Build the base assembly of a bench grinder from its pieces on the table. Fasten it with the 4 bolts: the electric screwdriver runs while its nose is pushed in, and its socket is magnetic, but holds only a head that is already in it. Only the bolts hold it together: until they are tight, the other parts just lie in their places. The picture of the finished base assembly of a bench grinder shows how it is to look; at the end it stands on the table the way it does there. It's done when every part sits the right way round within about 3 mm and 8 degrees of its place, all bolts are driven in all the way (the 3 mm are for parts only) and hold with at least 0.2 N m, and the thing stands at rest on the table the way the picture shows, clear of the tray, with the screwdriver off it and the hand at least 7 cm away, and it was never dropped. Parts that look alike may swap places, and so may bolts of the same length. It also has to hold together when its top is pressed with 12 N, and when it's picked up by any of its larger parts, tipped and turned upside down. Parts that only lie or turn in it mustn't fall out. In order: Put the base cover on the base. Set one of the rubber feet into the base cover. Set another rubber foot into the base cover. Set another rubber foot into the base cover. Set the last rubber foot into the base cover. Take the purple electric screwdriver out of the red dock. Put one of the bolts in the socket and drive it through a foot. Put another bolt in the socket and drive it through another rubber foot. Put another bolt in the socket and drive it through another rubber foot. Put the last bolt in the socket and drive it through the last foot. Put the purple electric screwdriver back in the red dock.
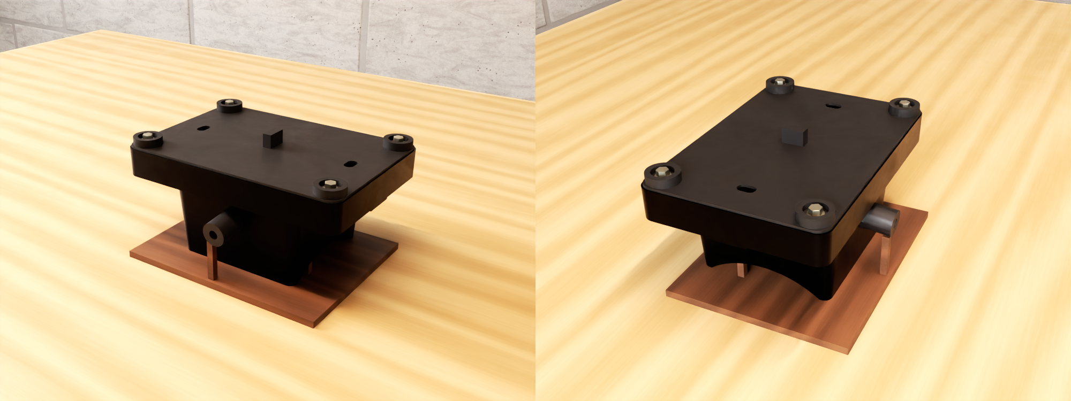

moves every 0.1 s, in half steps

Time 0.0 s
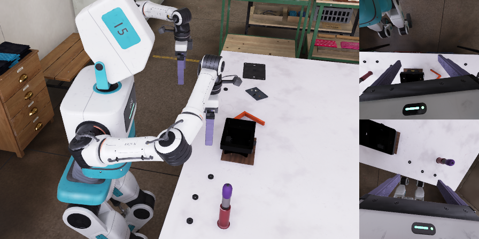C536 R529696500500600500493500400128e498658438 L505694595500600500507500600128e450638645

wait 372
B500500501
R501500503 L498500503 B500500506
R502500511500498500500 L493500507500498500500 B500500514
R504500519500494500500 L487500515500494500500 B500500522
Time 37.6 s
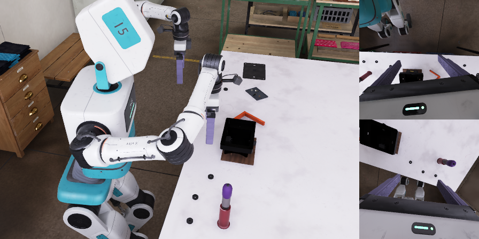C536 R529696503500600500495500400128e500658440 L503694597500600500505500600128e447639646

R505500525500492500500 L484500520500492500500 B500500529
R504500527500494500500 L482500519500494500500 B500500537
R502500526500494500500 L480500518500494500500 B500500545
R502500526500494500500 L480500518500494500500 B500500551
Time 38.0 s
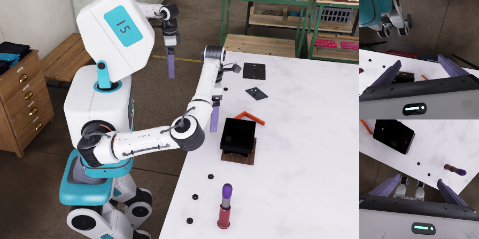C536 R531696520500600500512500401128e510658455 L490694609500600500488500599128e429643651

R499500526500494500500 L481500516500494500500 B500500557
R499500523501494498500 L481500514502494501500 B500500562
R498500520501494498500 L482500509502494501500 B500500568
R498498518500496500500 L483500508 B500500572
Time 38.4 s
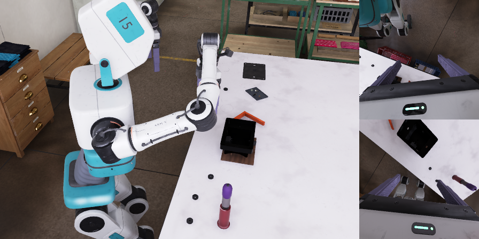C536 R529696546500600500535500406128e521658477 L468694623500600500465500594128e402647652

R496500517498496499500 L484500509500496500500 B500500575
R497500515501496498500 L485500507500496500500 B500500578
R497500512501496498500 L489500502500496500500 B500500580
R495500507 L492500502 B500500582
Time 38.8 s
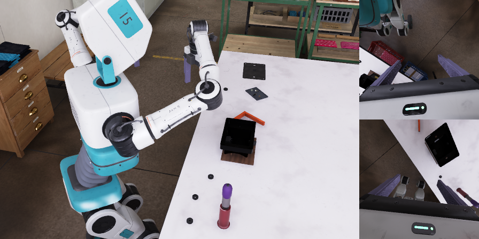C536 R519696574500600500558500419128e527657505 L440694632501600500442501581128e370651645

R497500505500498500500 L494500501501498503500 B500500582
L496500499 B500500582
B500500580
R501500498 L502500501 B500500578
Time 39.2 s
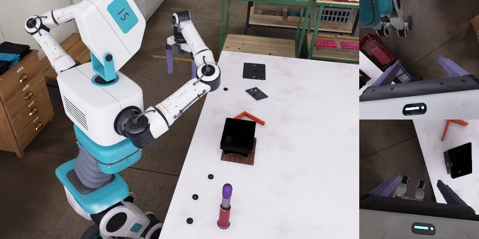C536 R503696597500600500577500436128e528657533 L412694633500600500423500564128e341652628

R503500495500502500500 L506500502500502500500 B500500576
R506500495 L509498501 B500500572
R507500493500502500500 L510498500500502500500 B500500568
R511500491500504500500 L513500502500504500500 B500500563
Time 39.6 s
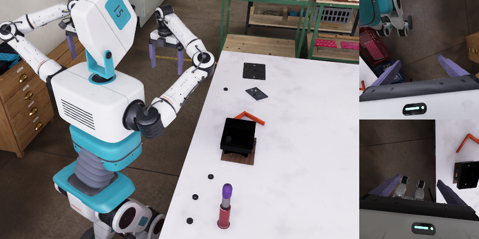C536 R486696613500600500589499454128e525657555 L389694629500600500411500546128e321650608

R514500490502504501500 L514500505500504500500 B500500558
R514500490502504501500 L517500507500504500500 B500500551
R517500490500506500500 L520500506500506500500 B500500544
R520500489500506500500 L522500508500506500500 B500500538
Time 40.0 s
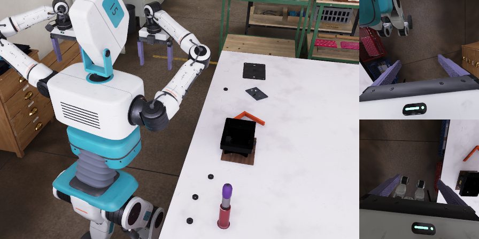C536 R474696620500600500594500465128e522658570 L376694624500600500406500535128e311646592

R521500488500506500500 L520500509502506501500 B500500531
R522500489500506500500 L522500510500506500500 B500500522
R523500487500506500500 L525500510500506500500 B500500514
R525500488500508500500 L526500511500508500500 B500500507
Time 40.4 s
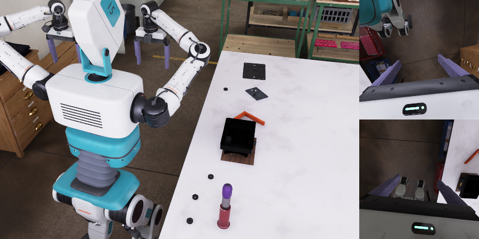C536 R472696621500600501595500468128e522658574 L374694623500600500405500532128e311641585

R523500487500508500500 L525498510500508500500 B504500502
R518500488499506502500 L519500508 B511500499
R512502496 L513500509500504500500 B521500499
R507502500 L507502507 B530500500
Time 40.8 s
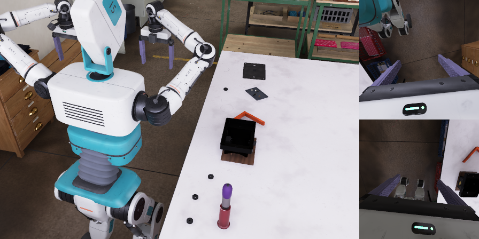C536 R477696623500600501593501464128e528659576 L379693629500600500407500536128e316638591

R502502501498500499500 B539500500
B547500500
B553500500
B558500500
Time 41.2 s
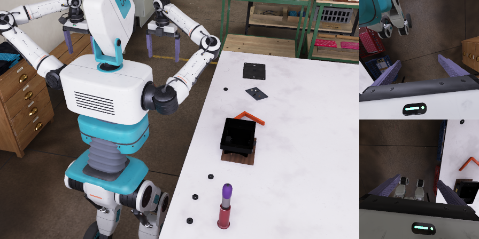C536 R485696642500600500593500464128e535659595 L387694648500600500407500537128e323638610

B563500500
B566500500
B568500500
B568500500
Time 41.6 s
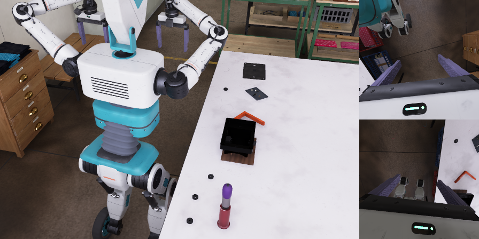C536 R495696669500600500593500464128e545659622 L397694675500600500407500537128e334638637

B567500499
R501500498 B565500499
R500500500 B561500500
B556500500
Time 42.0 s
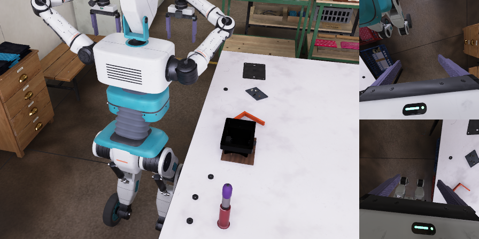C536 R506696695500600500593500464128e556659648 L408694702500600500407500537128e344638664

B550500500
B544500500
B536500500
B527500500
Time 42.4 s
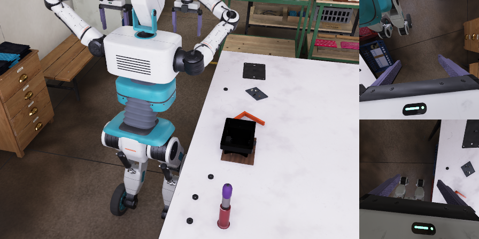C536 R513696714500600500593500464128e563659667 L415694720500600500407500537128e352638682

R499498497 L499498497 B517500500
B508500500
R501498496 L501498498 B502500498
R503498495500502500500 L504500501 B500500493
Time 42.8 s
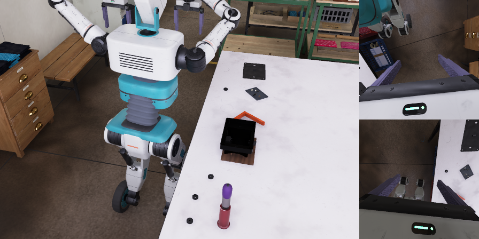C536 R515696718500600500593500463128e565659671 L417694724500600500407500537128e354638687

R511500495500504500500 L511500502500502500500 B500500486
R517500492500504500500 L517500507500504500500 B500500480
R520500489500506500500 L520500506500506500500 B500500474
R516500487500506500500 L520500506500506500500 B500500468
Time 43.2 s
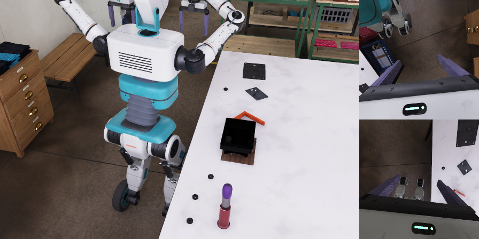C536 R523696713500600500589500455128e570659663 L426694727500600500411500545128e360635694

R516500487500506500500 L520500506501506498500 B501500462
R518500488500504500500 L520500506501506498500 B501500456
R515500489500504500500 L519500504500506500500 B500500451
R513500487500506500500 L519500504500504500500 B500500446
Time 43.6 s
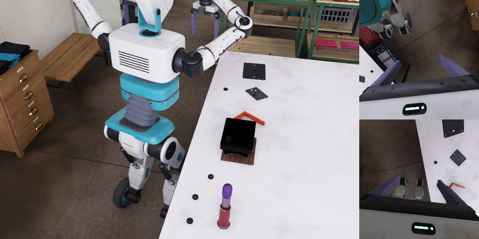C536 R538696701500600500580500441128e577660645 L445694732500600500420500560128e374633708

R512500486 L518500502500504500500 B500500441
R512500486500504500500 L516500501500504500500 B500500437
R509500487500504500500 L517500500500504500500 B500500433
R509500487500504500500 L516500499501504498500 B500500429
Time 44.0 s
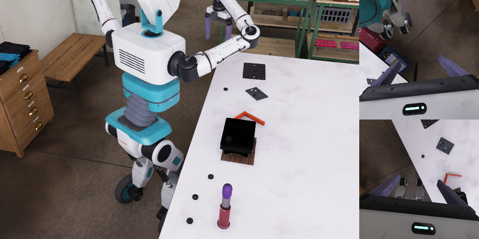C536 R553696681500600500565500424128e581660619 L470694732499600500435500576128e396631723

R508500488500504500500 L514500497501504498500 B500500426
R505500489 L511500498 B500500423
R502500489500502500500 L511500498500502500500 B500500421
R504500491500504500500 L509500497 B500500419
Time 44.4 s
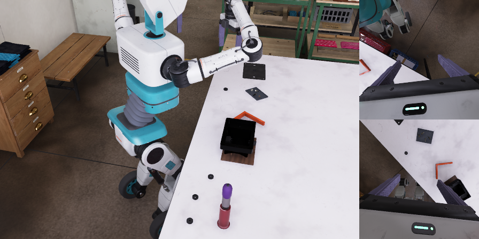C536 R565696655500600500544500410128e577661588 L498694726500600500457500590128e423630735

R503500492 L507500497500502500500 B500500418
R502500494 L505498496 B500500416
R501500496 L504498498501502498500 B500500416
B500500416
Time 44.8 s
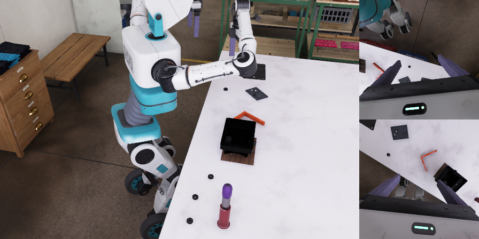C536 R570696626501600500518500402128e564661558 L524694712500600500482500598128e454629740

R498498499 B500500417
B500500418
R499500502 L497502501 B500500419
R501500503 L496502502 B500500421
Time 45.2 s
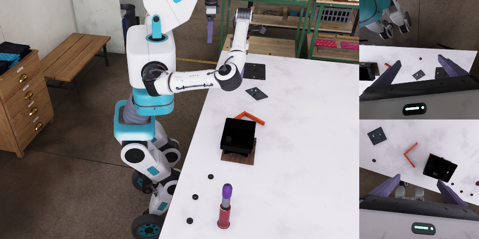C536 R567696598501600500493500400128e545661534 L544694693500600501508499600128e483629737

R501500506 L497500505500498500500 B500500424
R502500508499498502500 L495498507 B500500427
R503500509 L494500508498498499500 B500500430
R505500511500498500500 L494500508498498499500 B500500433
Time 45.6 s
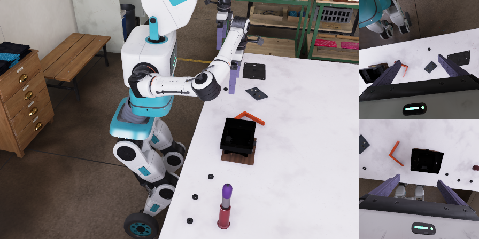C536 R560696576500600500471500404128e523661519 L557694674500600500529500596128e508630730

R505500511500496500500 L495500511500496500500 B500500437
R506500512500496500500 L494500513 B500500442
R508500513500496500500e505492511 L495500514500496500500 B500500448
R509500516500496500500 L494500515500494500500 B500500453
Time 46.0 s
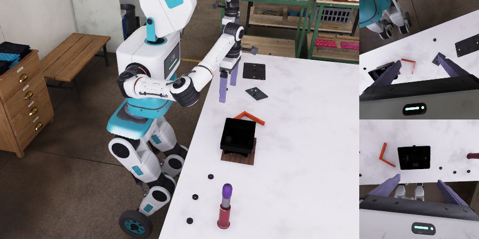C536 R551696561500600500457500410128e505660511 L564694658500600500543500590128e525632722

R509500516500496500500 L493500517 B500500458
R510500514500496500500 L493500517500496500500 B500500463
R511500515500494500500 L495500518500496500500 B500500469
R511500515498494499500 L496500519500494500500 B500500475
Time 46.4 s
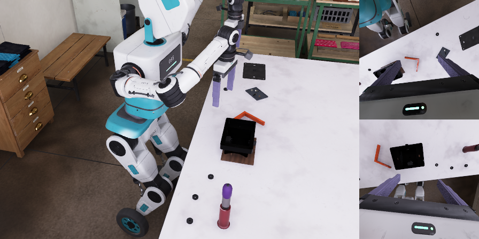C536 R546696554500600500450500413128e495659509 L566694650500600500550500586128e535633718

R513500516498494499500 L495500521500494500500 B500500482
R513500516500494500500 L495500521500494500500 B500500488
R513500516500496500500 L495500521500494500500 B500500494
R513500516500496500500 L495500521500494500500
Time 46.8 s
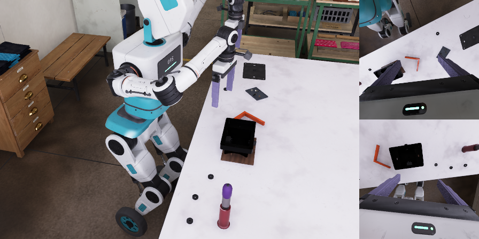C536 R546696554500600500450500413128e493659511 L567694650501600500550500587128e537636719

R511500515500496500500 L495500518
R508500510500496500500 L497500512500498500500
R504500505
hold
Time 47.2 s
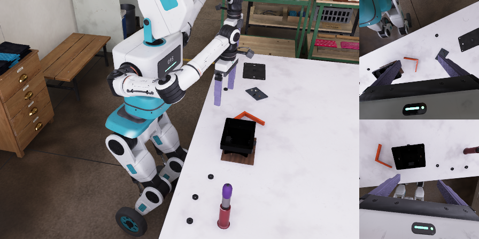C536 R548696557500600500452500412128e495659513 L566694653501600500548500588128e536638721

L500500500
hold
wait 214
R497506491e490496493 L510498500497494498500
R493516478e478492482 L523496501493486495500
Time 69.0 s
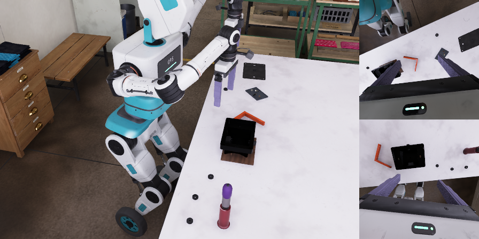C536 R547697555500600500452500412128e494658512 L567693653502600498545501589128e536638721

R490526462e464490471 L542490502488472492500
R486534449e453488466 L563484504482460490489
R481544436e444488462 L574484509478452490500
R479548428 L579484516477446491476
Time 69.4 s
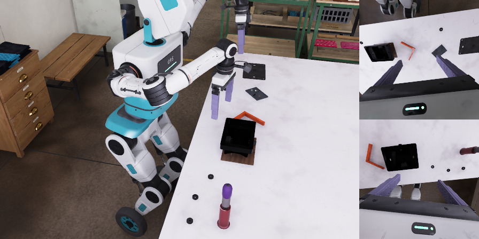C536 R544705543500600500452500412128e484656505 L581690655511598486515512598107e535642725

R479550425e451522459 L581486524477444491500
R479552425 L582488529478444492489
R479550425 L579490537476444496500
R479550425 L577494540477444499489
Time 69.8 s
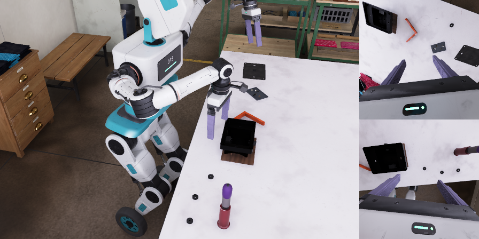C536 R539716526500600500452500412128e474662496 L599688662522594476474530592083e535648729

R479550425 L575500547477444499500
R479552425 L571504551478444500490
R479550425 L566508555477444501500
R478550426 L561512559479444502491
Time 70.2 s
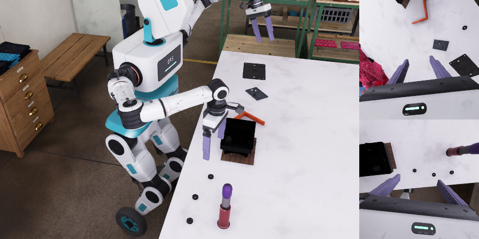C536 R535728510500600500453500412128e464670491 L614689673532590471439544566063e535656733

R480548430e462518488 L559518562478444504500
R483542437 L556524567478444507490
R487532452 L551530571480444508500
R489524466498500499500 L546534575480442508490
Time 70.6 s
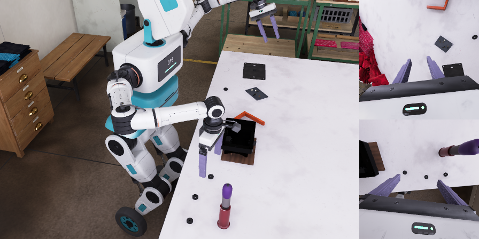C536 R531736498500600500453500412128e457674488 L625695689540587472416547527044e535664736

R494512481 L540542576480444508500
L534548574482446509491e492528512
L528554575482446512500
L521556580482446512494
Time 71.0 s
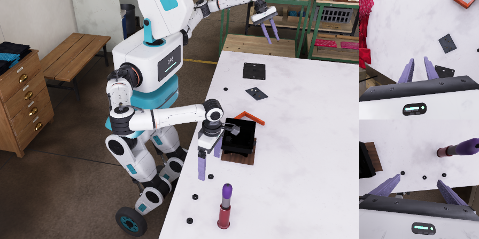C536 R531737496500600499452500412128e456674488 L632706705544587476410541483028e534671738

R500502500 L516564579482446512500
L512568578484446513500
L504572576484448513500
L497574571485450514500
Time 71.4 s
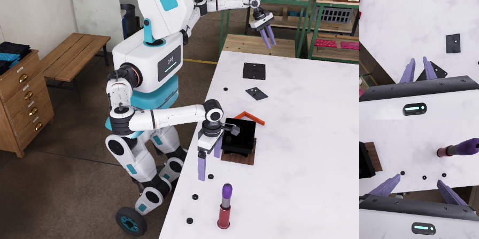C536 R531737496500600499452500412128e456674488 L634721722544588482422527444028e530669739

L492574568488450514500
L486578563488452514500
L481582560488454514500
L479584559490456515500
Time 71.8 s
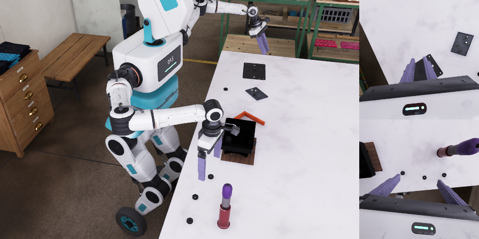C536 R531737496500600499452500412128e456674488 L631739736539591488445513417028e530668740

L474586552491458513500
L468586546491460513500
L467582541494464513500
L469580535495468511500
